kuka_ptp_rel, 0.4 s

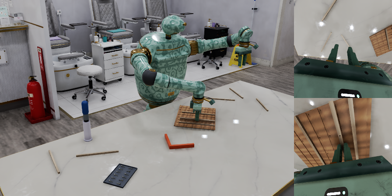R joints 97 29 -102 92 -112 86 -3, 514 -108 34, -9 11 -99, 63 -76 -15, 8. L joints 116 67 -80 106 157 -142 91, 466 359 282, 0 0 -100, -11 -99 0, 30. Torso joints 230. Base. Camera 1597 -1322 816, -74 56 -38, 61 79 0

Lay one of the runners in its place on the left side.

R: PTP_REL {A1 -0.92, A2 -0.37, A3 -0.19, A4 -0.63, A5 -0.40, A6 -0.79, A7 0.18}
R: GRIP(0.2)
